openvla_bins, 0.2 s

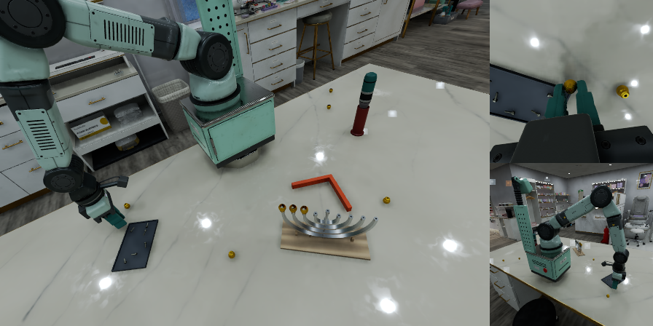R -387 179 681, 18 70 69, -58 -49 65, 17. Camera 1330, -15 -72 -68

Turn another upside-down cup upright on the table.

160 133 115 153 153 103 38
